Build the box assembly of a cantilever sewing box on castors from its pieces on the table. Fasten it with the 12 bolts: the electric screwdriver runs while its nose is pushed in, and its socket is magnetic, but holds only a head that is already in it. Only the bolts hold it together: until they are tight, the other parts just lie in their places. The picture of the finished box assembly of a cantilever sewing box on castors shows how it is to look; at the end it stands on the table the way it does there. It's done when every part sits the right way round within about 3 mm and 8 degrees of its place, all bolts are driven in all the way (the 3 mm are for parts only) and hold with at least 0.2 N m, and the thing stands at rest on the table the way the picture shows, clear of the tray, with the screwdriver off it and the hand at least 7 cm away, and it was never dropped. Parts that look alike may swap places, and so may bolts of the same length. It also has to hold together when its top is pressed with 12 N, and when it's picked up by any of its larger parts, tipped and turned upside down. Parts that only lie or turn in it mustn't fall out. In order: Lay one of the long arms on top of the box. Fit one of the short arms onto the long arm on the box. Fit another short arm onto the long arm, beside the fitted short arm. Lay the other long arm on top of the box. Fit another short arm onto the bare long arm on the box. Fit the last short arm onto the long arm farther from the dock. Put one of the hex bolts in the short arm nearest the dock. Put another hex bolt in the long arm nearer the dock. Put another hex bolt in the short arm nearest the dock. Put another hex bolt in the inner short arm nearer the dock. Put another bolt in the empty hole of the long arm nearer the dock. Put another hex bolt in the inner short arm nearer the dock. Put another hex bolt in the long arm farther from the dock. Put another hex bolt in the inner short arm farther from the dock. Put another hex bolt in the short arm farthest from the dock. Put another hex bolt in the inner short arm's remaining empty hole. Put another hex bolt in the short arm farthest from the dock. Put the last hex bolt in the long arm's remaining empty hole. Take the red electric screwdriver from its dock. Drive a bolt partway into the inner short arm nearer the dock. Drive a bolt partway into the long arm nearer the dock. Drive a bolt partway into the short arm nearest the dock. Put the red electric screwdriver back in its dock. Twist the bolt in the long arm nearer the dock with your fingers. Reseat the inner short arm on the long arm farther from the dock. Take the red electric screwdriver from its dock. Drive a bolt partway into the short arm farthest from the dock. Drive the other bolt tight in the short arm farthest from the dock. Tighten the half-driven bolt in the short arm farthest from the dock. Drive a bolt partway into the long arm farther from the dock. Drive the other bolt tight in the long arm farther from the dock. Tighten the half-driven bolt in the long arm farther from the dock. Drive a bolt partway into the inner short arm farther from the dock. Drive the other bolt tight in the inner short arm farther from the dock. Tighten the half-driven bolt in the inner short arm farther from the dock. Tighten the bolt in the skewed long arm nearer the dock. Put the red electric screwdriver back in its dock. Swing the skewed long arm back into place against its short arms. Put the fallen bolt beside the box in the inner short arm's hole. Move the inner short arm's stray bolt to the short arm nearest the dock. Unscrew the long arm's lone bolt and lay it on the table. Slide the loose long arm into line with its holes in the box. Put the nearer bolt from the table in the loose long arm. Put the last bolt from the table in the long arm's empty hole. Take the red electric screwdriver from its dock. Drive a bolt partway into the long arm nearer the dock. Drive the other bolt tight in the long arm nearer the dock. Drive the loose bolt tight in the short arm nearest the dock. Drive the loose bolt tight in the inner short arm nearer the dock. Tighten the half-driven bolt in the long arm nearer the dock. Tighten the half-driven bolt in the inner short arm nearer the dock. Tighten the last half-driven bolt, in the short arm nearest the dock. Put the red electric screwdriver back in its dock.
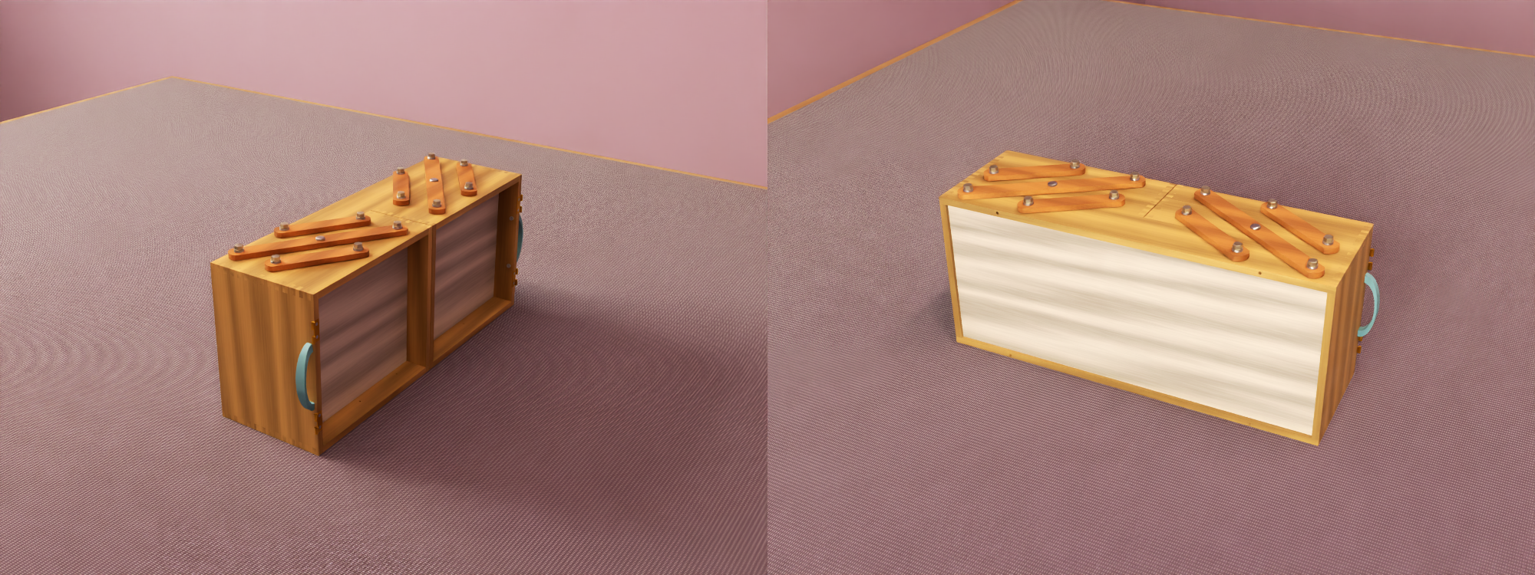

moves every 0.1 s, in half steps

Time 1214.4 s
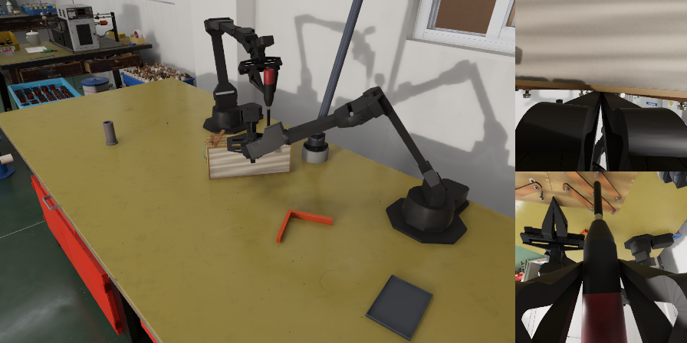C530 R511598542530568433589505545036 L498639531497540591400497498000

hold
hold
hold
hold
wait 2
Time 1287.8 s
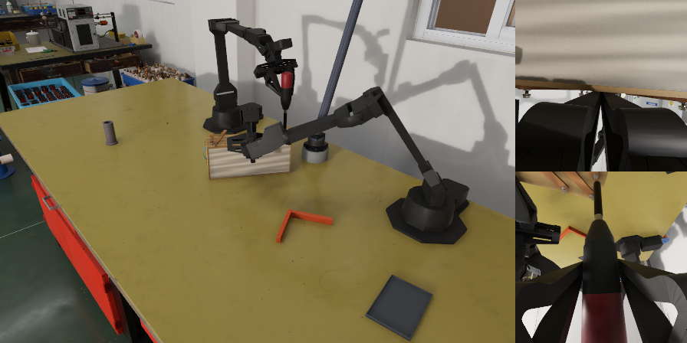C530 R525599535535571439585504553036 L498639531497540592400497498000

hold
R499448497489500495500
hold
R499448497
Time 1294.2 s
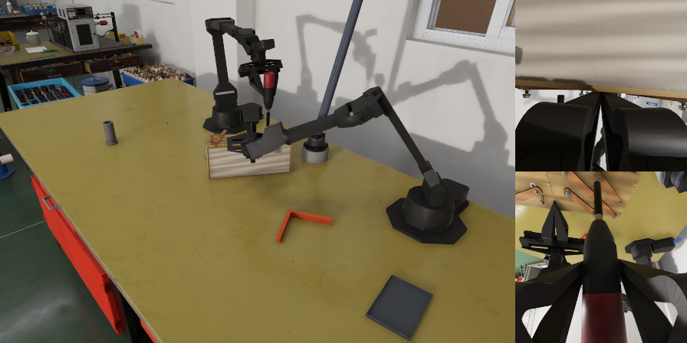C530 R511601540529571436589505546036 L498639531497540592400497498000

R506476505
R505476504
R505476504
R505476502
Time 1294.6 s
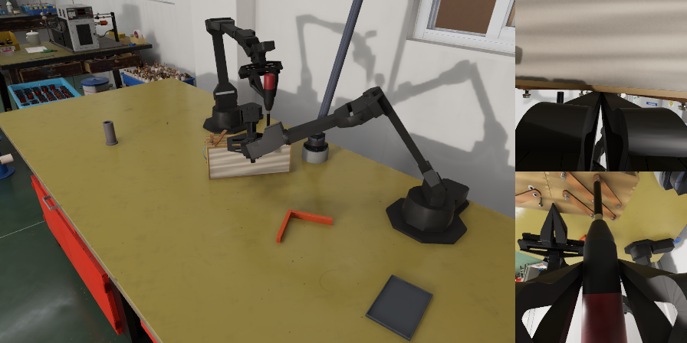C530 R511602541530571436589505546036 L498639531497540592400497498000

R505474502
R505474502
R504474502
hold
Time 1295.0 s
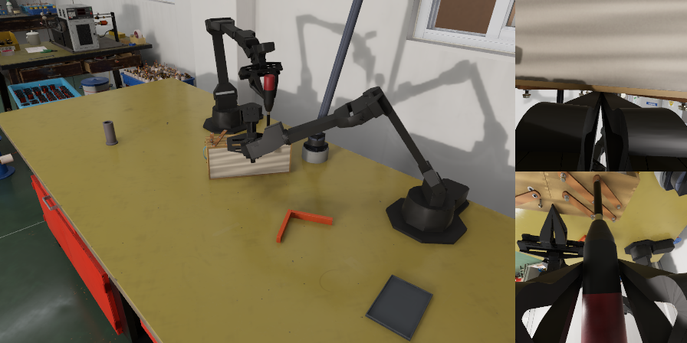C530 R511603541530571436589505546036 L498639531497540592400497498000

hold
hold
hold
hold
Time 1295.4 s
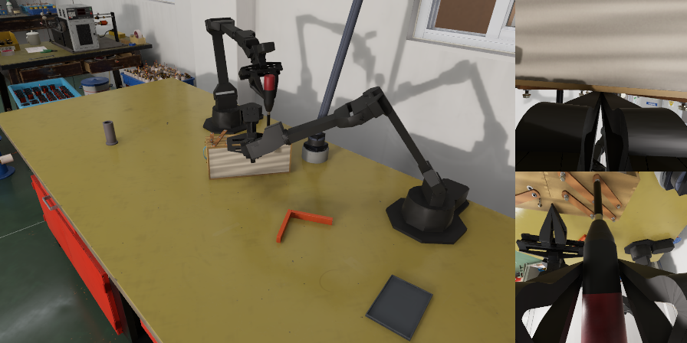C530 R511603541530570436589505546036 L498639531497540592400497498000

hold
hold
hold
hold
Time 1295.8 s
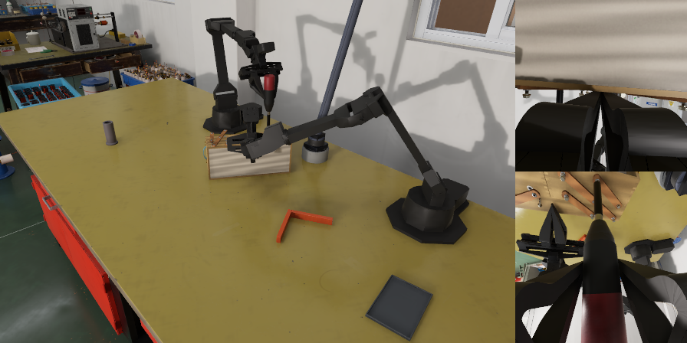C530 R511603541530570436589505546036 L498639531497540592400497498000

R504474502493500497500
R503482499495500498500
R502488496496500498500
R502494495498500499500
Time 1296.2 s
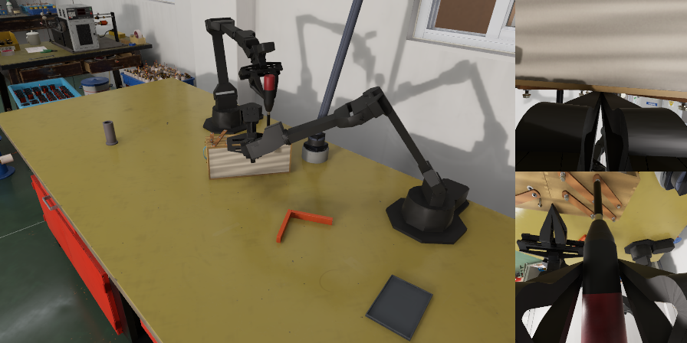C530 R511603541530570436589505546036 L498639531497540592400497498000

R502500495500500500500
R504510495504500502500
R503514497505500502500
R503514499
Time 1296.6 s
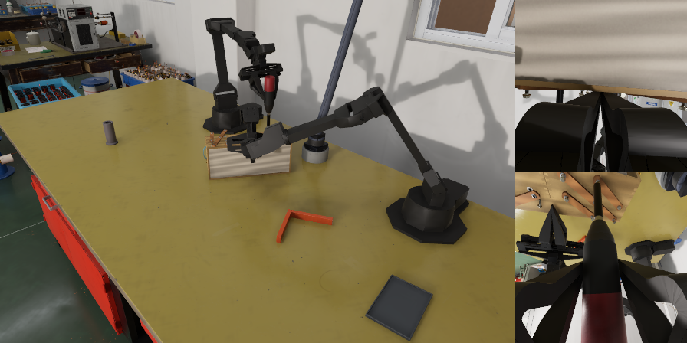C530 R511604540529571436589505546036 L498639531497540592400497498000

hold
R502512501
R502516501506500501500
hold
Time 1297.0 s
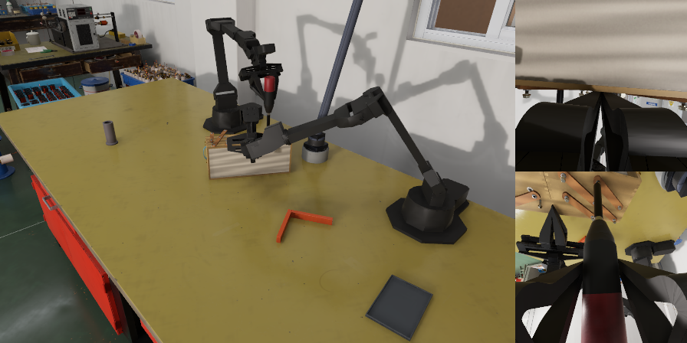C530 R511604540529571436589505546036 L498639531497540592400497498000

hold
hold
hold
hold
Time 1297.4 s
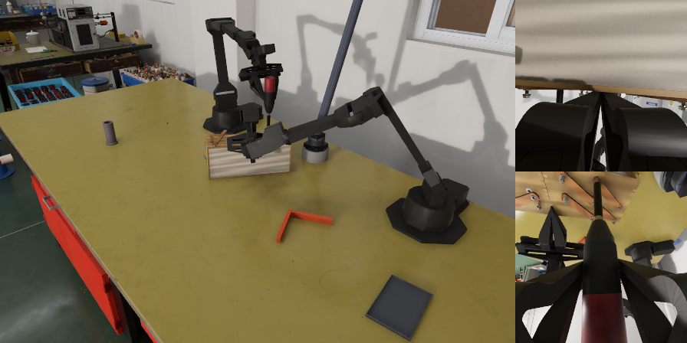C530 R511604540529572437589504546035 L498639531497540592400497498000

R500512500
hold
hold
hold
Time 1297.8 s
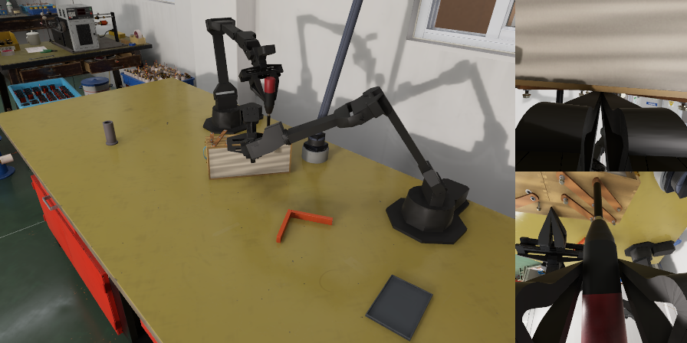C530 R511605540529572437589504546035 L498639531497540592400497498000

hold
R499510502
hold
hold
